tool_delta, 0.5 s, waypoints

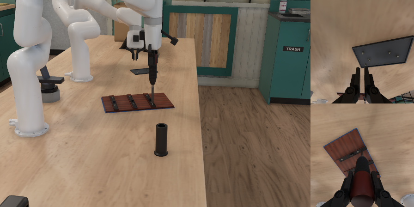R -3 366 1448, 1 100 0, -23 0 -97, 34. L -111 501 2041, 1 94 -34, 99 4 15, 8. Camera 593, 1 37 93, 100 -2 0

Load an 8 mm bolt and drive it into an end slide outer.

R501500502500500500466 L500500500500500500501
